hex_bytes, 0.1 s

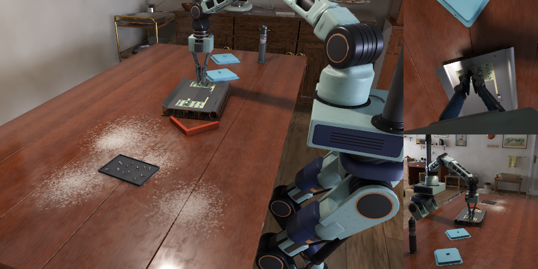R -4 494 1375, 0 100 0, 97 0 -23, 7. Base. Camera 554, 0 49 87, 100 0 0

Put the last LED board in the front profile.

800800800800800800E12800800800
